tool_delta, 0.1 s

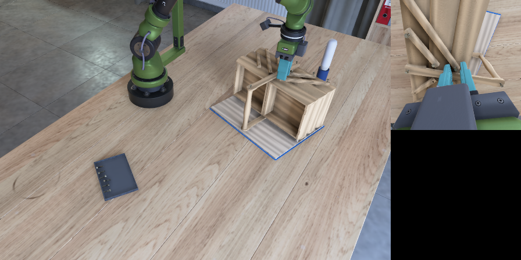R 275 578 858, 0 100 0, -50 0 -87, 20. Camera 1533, 0 69 72, 100 -1 0

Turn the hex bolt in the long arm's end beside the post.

R499499500500499445500
